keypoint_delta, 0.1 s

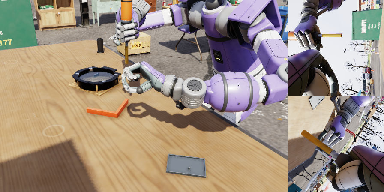R -102 203 810, -77 15 -62, 63 19 -75, 0, tips 35 63 103, 20 36 71, 5 33 72, -9 29 68. L -65 323 717, -95 28 -12, 27 59 -76, 0, tips 18 -40 106, 19 -53 107, 7 -44 69, -10 -41 61. Base. Camera 531, 1 45 89, 100 -2 0

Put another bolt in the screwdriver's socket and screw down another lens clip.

R500498500501503500501503500t499502499i500508484m500509485r499511483 L500507519493485519498488523t500500500i500500499m500500500r500500500
